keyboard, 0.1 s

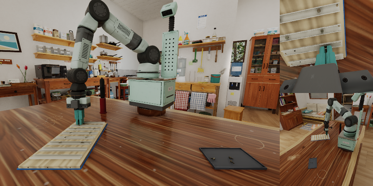R -294 241 588, 0 100 -3, -100 0 -1, 5. Camera 270, 0 16 99, 100 -1 0

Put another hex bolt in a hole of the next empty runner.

> f1 x1
